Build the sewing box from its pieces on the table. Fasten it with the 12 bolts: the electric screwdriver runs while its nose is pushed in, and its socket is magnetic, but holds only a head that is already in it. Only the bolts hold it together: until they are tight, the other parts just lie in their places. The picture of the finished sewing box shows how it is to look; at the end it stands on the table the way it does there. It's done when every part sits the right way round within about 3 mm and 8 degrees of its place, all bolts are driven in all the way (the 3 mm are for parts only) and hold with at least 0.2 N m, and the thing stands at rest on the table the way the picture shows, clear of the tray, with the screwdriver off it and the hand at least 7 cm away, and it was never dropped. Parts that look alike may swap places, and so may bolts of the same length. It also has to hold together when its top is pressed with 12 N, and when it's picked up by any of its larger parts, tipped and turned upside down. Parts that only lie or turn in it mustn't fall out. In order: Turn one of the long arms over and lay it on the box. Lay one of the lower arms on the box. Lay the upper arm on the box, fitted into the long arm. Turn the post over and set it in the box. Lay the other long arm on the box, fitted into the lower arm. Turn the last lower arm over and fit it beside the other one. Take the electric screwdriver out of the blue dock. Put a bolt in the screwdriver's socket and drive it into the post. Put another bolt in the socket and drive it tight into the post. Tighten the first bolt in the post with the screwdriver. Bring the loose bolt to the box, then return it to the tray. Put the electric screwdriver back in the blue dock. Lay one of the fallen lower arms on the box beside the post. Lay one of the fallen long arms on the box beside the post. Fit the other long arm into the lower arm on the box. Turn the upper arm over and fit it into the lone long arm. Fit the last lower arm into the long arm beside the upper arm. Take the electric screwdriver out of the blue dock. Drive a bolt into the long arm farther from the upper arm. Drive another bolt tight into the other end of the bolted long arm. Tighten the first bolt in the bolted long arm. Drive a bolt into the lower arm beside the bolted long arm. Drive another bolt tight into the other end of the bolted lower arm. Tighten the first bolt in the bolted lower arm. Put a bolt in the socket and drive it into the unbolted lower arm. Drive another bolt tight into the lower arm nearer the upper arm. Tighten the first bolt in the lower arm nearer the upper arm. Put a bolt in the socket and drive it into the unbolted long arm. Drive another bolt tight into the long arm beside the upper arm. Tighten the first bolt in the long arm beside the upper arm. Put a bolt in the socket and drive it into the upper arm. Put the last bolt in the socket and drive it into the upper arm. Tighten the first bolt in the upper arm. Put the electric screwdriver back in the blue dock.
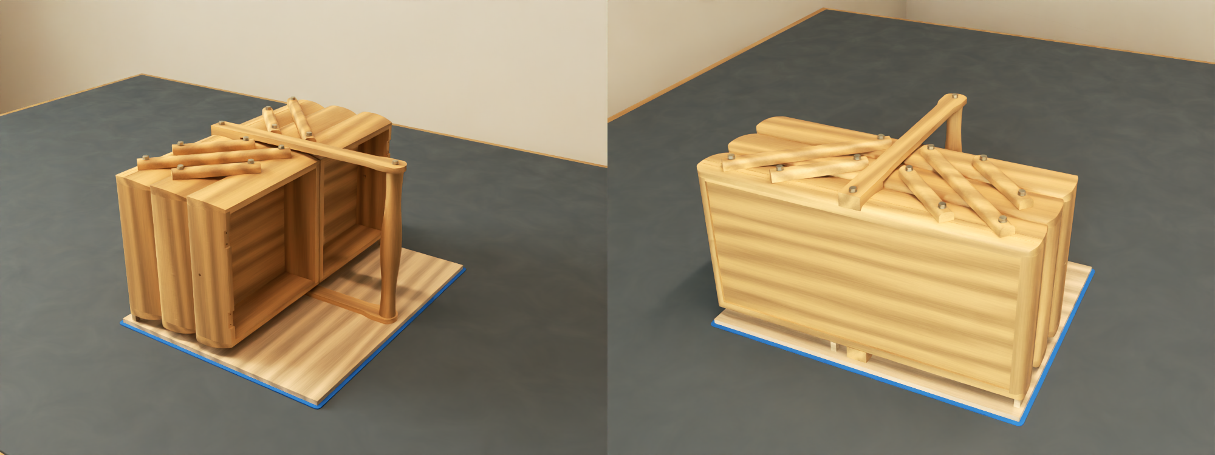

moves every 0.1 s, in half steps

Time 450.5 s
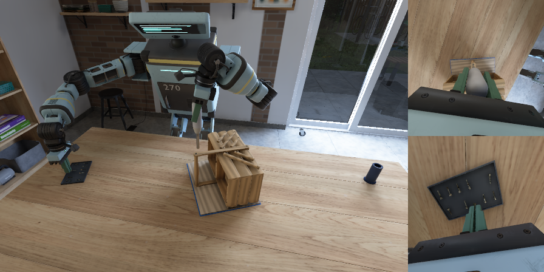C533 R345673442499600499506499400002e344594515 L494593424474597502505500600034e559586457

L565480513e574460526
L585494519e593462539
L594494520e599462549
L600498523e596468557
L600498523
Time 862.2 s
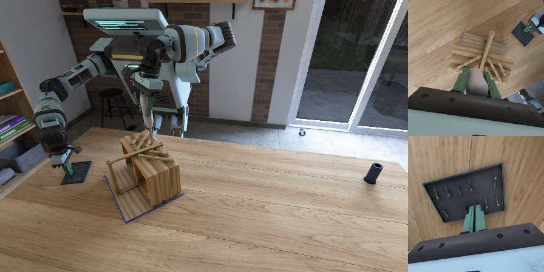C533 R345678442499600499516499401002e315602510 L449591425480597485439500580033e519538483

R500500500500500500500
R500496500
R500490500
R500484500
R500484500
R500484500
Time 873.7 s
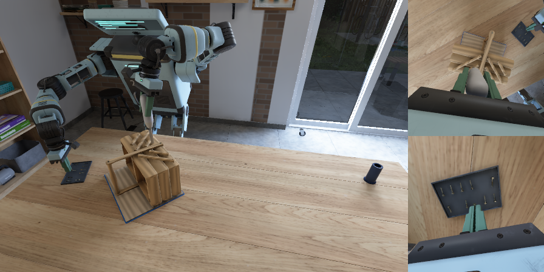C533 R346671442503600500516500401002e314599511 L449591425480597485439500580033e519538483

R517472503502502479500
R523466506503504472500
R527464508503502466500
R532464508505502465500
R532464508505502465500
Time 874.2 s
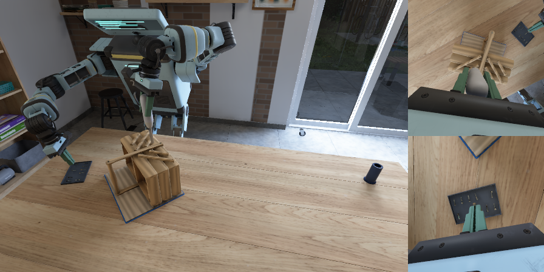C533 R353662444531595504514499401002e310600513 L449591425480597485439500580033e519538483

R535464508504502463500
R534466509504504463500
R535468508504504463500
R538468508504502463500
R539470509505502465500
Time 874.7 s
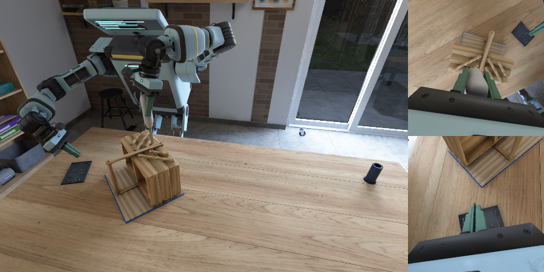C533 R363653446561579506511499401002e308603517 L449591425480597485439500580033e519538483

R539470509505502465500
R539472509502504465500
R539472509502504465500
R539472509502502465500
R541472508501502463500
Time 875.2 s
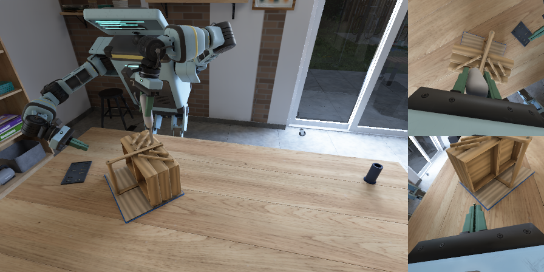C533 R374645449584554506508499400002e308610519 L449591425480597485439500580033e519538483

R542472506502502462500
R539472506502502465500
R539472506502504465500
R538472505502504465500
R537472504502502465500
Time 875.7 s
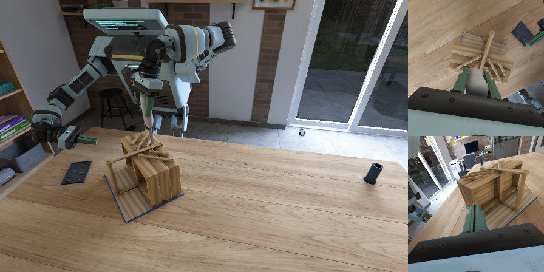C533 R384637451597523505505500400002e312619522 L449591425480597485439500580033e519538483

R535472502501502466500
R532474502499504473500
R530478502500502480500
R523484503500500489500
R516490502500500494500
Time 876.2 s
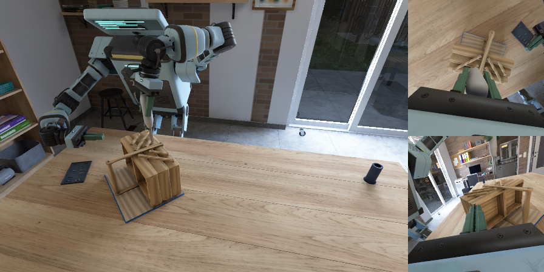C533 R392631451600504504504500400002e316625523 L449591425480597485439500580033e519538483

R507496502500500497500
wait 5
R500500500
hold
L489498505
L473496512
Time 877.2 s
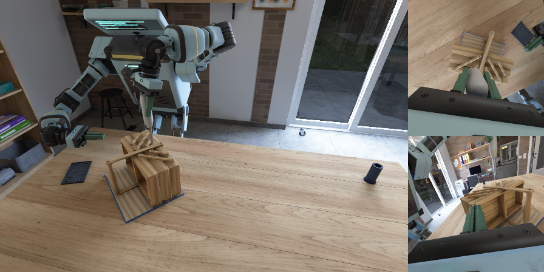C533 R393631451600503504504500400002e316625523 L448591425480597485439500579033e518538483

L450494523e475502488
L430494531e465508481
L436496528e468522475
L450496523e479546467
L466500516e487578457
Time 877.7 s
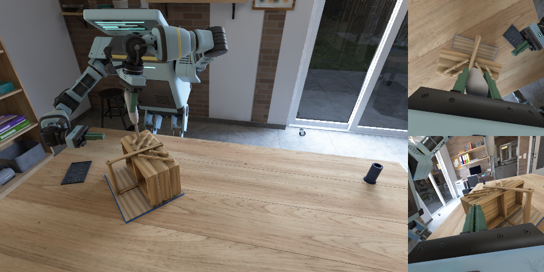C533 R392631451600503504504500400002e316625523 L433590431480597485439500580033e511543477

L480498508e489584460
hold
hold
hold
hold
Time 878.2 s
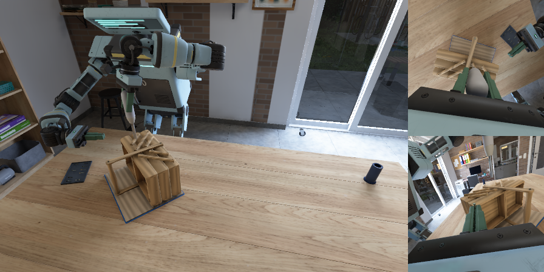C533 R393631451600503504504500400002e317625523 L430590432480597485439500579033e510554472

L500496500
hold
hold
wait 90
L504496499
L511492495500498500500
